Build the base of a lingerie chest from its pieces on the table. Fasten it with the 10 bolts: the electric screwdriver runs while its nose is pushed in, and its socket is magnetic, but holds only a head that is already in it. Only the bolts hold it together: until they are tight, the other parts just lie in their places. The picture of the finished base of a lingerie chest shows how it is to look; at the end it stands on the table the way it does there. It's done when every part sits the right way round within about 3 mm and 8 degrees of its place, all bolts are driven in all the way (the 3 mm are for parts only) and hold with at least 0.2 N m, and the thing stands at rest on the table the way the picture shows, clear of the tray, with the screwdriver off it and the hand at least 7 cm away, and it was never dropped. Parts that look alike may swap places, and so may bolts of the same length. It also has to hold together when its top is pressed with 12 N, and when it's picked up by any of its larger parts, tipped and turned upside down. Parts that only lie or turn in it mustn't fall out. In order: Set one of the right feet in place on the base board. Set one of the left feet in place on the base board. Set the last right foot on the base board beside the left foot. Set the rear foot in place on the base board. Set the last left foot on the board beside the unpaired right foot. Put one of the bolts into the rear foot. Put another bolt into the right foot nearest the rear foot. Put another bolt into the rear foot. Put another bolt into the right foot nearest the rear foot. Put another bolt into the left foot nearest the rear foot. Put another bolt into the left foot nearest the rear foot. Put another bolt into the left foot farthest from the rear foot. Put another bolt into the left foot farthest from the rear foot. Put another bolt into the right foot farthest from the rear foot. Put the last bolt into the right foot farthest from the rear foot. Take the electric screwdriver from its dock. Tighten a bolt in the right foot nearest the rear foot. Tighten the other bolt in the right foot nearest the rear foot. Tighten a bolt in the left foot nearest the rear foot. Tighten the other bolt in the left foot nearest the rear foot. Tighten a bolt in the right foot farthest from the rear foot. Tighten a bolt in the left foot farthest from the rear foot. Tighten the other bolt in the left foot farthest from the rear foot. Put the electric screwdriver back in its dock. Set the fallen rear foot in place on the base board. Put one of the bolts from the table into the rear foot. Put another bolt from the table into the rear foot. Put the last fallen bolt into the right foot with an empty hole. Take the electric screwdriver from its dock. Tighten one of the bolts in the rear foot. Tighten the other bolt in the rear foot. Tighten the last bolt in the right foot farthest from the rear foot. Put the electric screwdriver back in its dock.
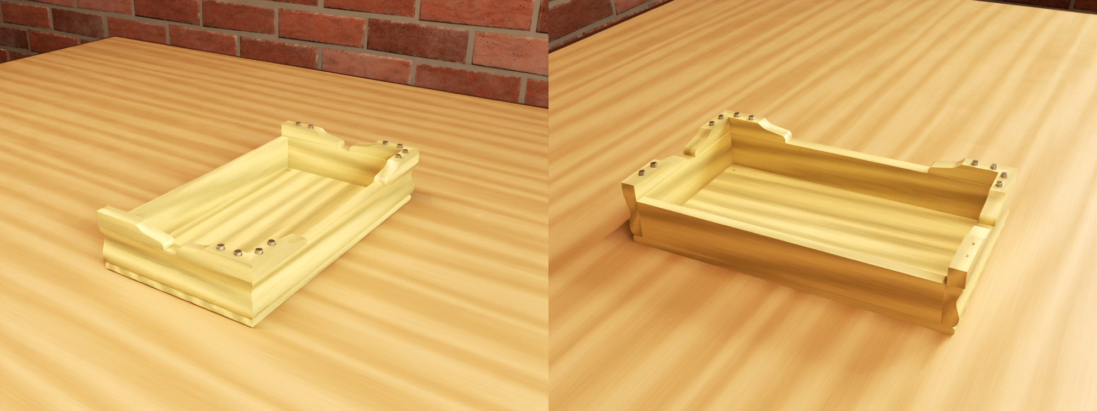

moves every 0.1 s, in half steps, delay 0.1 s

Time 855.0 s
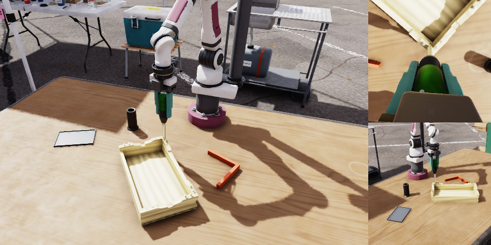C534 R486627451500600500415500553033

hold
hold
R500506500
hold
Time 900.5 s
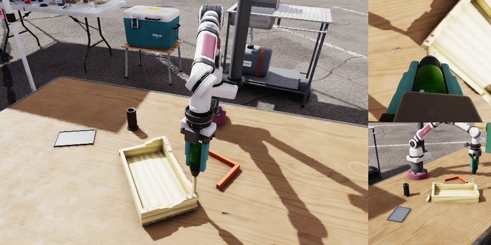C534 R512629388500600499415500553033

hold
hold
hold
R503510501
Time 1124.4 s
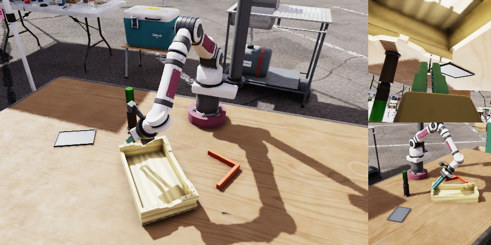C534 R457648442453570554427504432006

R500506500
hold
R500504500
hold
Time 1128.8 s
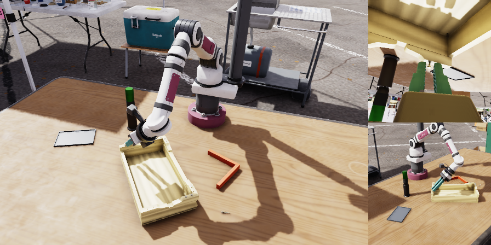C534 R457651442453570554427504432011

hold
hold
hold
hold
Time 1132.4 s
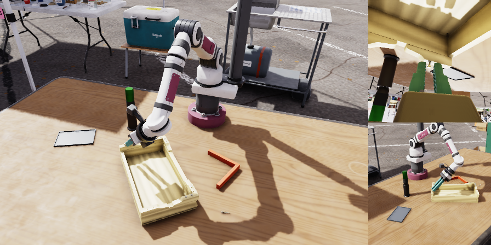C534 R457651442453570554427504432011

R502494499
R506484498499498498500
R515474488497498493500
R528468479497496486504
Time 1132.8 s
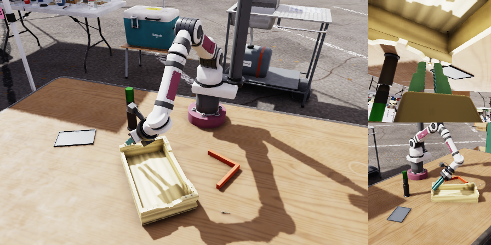C534 R457649442453571553428504431011

R546468463493494477500
R565472452493490469500
R578478441491488465500
R588486433488486462497
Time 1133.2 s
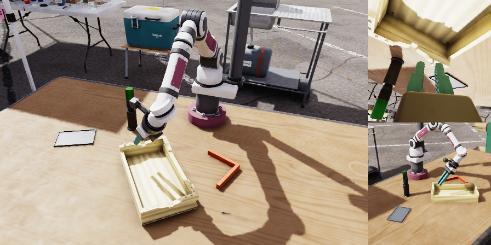C534 R468643433463580547433513427015

R591496430487486460500
R591500430485486461507
R591504430483486461500
R595508430481484460500
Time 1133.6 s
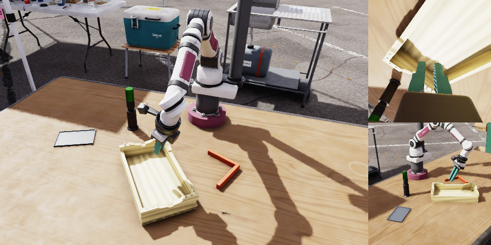C534 R486641419481591537445522419012

R595512430480482463500
R593514429478482463500
R591518430478484463500
R591522430476484464500
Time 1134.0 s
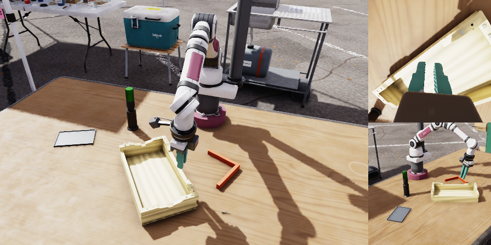C534 R505644405501597523462522410012

R589528430475482467500
R587534431473482467500
R581544436471484468500
R571550444472486472500
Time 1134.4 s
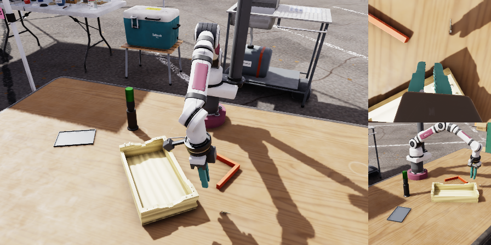C534 R524649391521597509478513403012

R556552456476488477500
R539550468480490482500
R523542481485494489500
R511530489
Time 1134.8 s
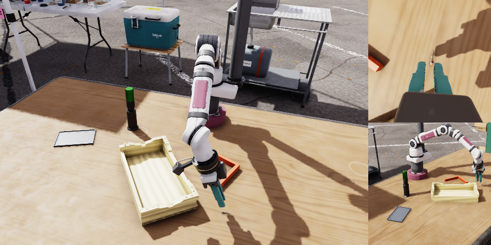C534 R534659383535594498487502401012

R503516497497500497500
hold
R500502500
hold
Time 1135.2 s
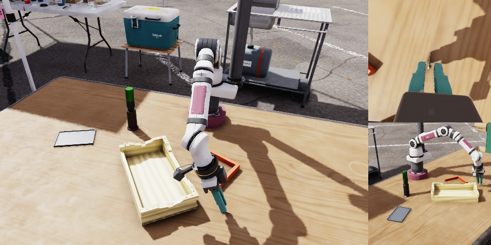C534 R535662382536593495488500401012

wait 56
R503508501
R504516500500502500500
R505522502
R505522502500502500500
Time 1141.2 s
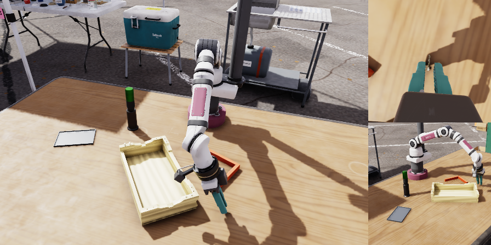C534 R535664382536593495487500401012

R503518501
R502512499
R499506498
hold
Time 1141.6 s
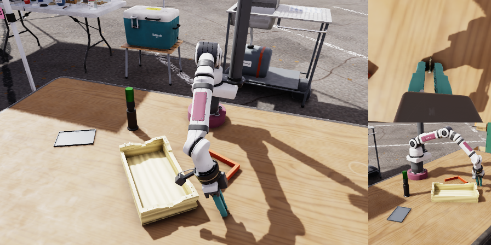C534 R536668382536593495486500401012

R500502500500500500495
hold
hold
R499502498498500501497
hold
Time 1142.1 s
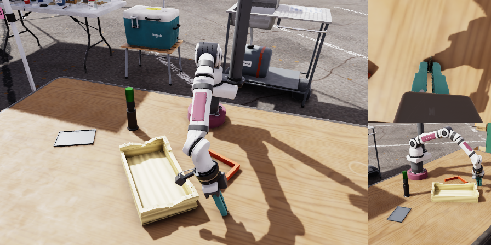C534 R536668382536593495486500401006

hold
R501502497500500500497
hold
hold
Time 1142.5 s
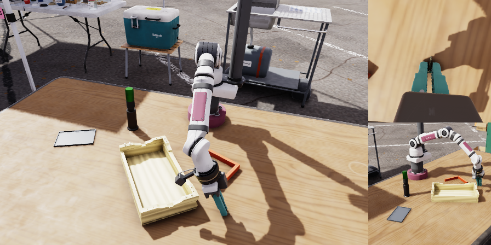C534 R536668382536593495486500401006

hold
hold
hold
hold
hold
R500502500
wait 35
R500496500499500503500
R498488501500500506500
R494476502500498517500
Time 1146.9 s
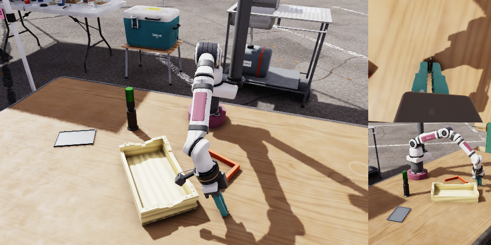C534 R536668382536593495486500401006

R488470502500498530500
R482464504502496546500
R476460505505496558500
R470458505504496569500
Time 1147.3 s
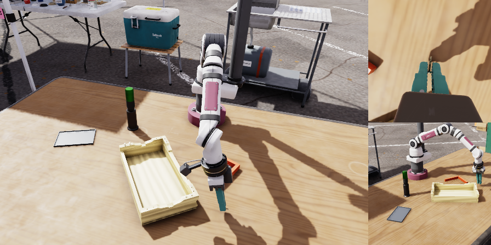C534 R534662383517598496488498401006

R464458507506496573500
R460458508507494574500
R455458511507494574500
R451462512507496576500
